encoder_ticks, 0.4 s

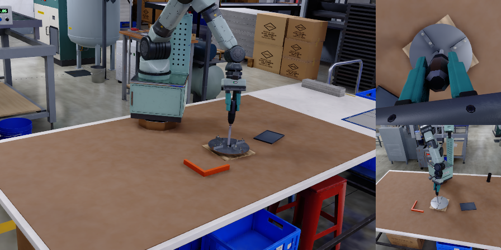R joints -36 34 30 118 -58 34 -83, 271 349 204, 27 6 -96, 23 -97 0, 29. Camera 1976 261 739, -94 -5 -35, -8 99 7
1640,2440,2392,3386,1384,2434,1102,29

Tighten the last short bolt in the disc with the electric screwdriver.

1636,2442,2388,3387,1378,2430,1108,0
